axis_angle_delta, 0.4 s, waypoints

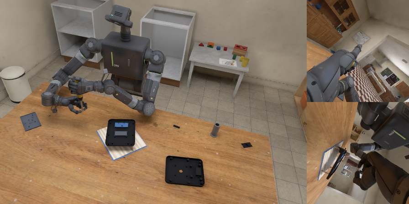R 432 -111 159, 37 91 -19, -92 38 0, 4, tips 17 33 107, 18 61 109, 6 43 70, -10 41 62, -22 40 55. L 421 -178 367, -11 -99 11, -98 9 -16, 0, tips 66 -95 79, 21 -45 80, 5 -41 77, -11 -41 76, -29 -48 75. Base. Camera 1317 509 1126, -75 -17 -65, -28 96 7

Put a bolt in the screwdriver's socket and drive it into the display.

right position: -0.2 -0.3 -0.8; rotation: -0.36 0.05 -0.93 0.2; gripper: 0.4; index: 0.0 -0.1 -0.1; middle: 0.0 0.1 0.3; ring: 0.0 -0.1 0.4; little: 0.1 0.0 0.3
left position: 0.0 0.0 0.7; rotation: 0.99 -0.17 0.00 0.3; thumb: -0.1 -0.1 0.1; index: 0.0 0.1 -0.4; middle: 0.0 0.0 -0.5; ring: 0.0 -0.1 -0.3; little: 0.0 0.0 -0.1
base: 0.0 0.0 0.0
